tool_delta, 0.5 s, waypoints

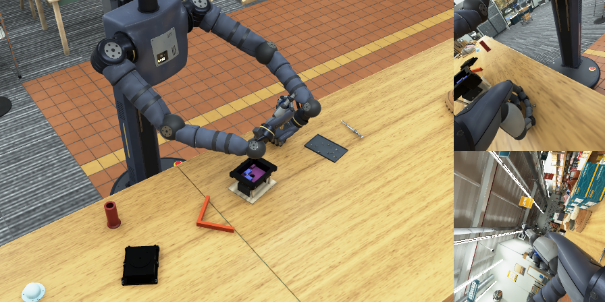R 184 1069 1489, -4 -53 85, 99 -15 -4, 0, tips 70 93 79, 21 38 76, 6 31 68, -11 30 66, -28 41 75. L 196 1420 1617, -9 98 15, 95 4 32, 0, tips 18 -40 105, 19 -53 107, 7 -45 63, -10 -43 56, -22 -42 51. Base. Camera 1415, 0 67 74, 100 1 0

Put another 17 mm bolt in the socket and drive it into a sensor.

R500500501500500500500t494503500i500501496m500502495r500502496l500500497 L504500487t500496499i501504498m500500500r500500500l500500500 B500500500
